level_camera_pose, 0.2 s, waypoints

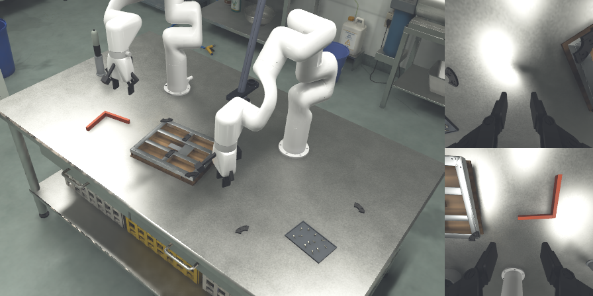R -365 1037 1548, 0 100 0, -88 0 48, 68. L 44 1128 1136, 0 100 1, -42 -1 91, 37. Camera 1989, 2 66 75, 100 -3 0
R409759637500600500412500548068 L511782534500600501458499591037

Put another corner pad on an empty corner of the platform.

L516784524499600500457500590037
